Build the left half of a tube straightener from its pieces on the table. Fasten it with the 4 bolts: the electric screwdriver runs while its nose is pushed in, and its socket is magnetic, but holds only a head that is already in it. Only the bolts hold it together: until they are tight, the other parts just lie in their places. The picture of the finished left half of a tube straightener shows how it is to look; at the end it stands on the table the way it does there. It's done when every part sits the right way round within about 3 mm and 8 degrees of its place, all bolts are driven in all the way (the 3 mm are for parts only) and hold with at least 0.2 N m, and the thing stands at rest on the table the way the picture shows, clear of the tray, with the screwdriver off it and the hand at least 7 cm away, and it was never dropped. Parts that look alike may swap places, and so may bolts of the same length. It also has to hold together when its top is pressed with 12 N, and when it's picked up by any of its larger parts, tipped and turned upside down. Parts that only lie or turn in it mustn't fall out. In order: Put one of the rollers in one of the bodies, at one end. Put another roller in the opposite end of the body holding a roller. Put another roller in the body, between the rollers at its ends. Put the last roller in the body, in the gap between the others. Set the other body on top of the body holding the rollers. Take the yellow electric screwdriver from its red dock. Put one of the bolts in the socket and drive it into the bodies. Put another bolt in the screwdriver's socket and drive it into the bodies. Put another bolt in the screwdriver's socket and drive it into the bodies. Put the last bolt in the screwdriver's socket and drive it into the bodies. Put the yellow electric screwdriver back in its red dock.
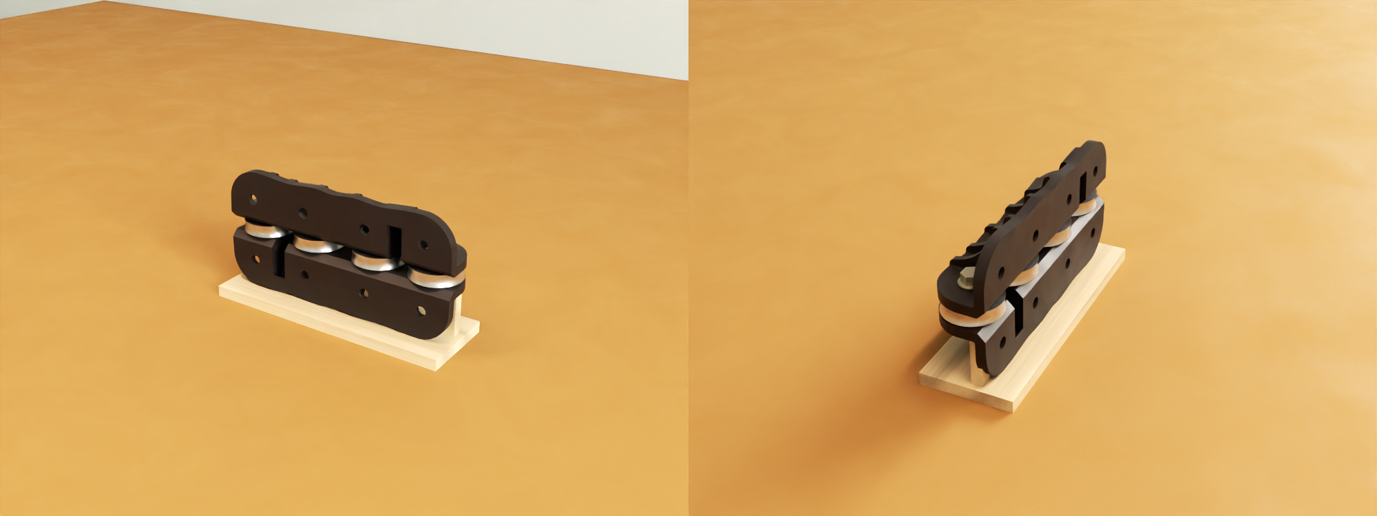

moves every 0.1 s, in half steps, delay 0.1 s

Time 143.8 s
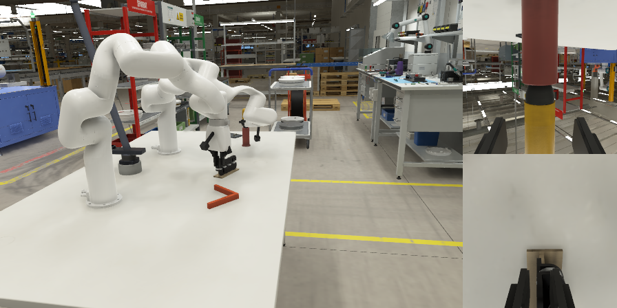C516 R485610610498600500417498555018e422497544 L520591729469526591405500467058e445529657

L486510543
L489510535
L489510527
L494506514
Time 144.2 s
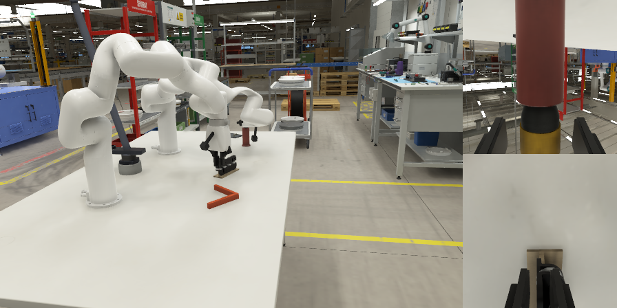C516 R485610610498600500417498555018e422497544 L517593738469526591405500468058e445528657

hold
hold
L500500500500500500460
L500500500500500500460
L500500500500500500460
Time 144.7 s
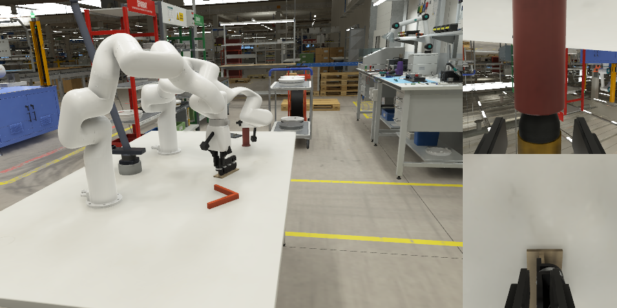C516 R485610610498600500417498555018e422497544 L517593739469526591405500468058e445528657

L500500500500500500460
L500500500500500500460
L500500500500500500465
hold
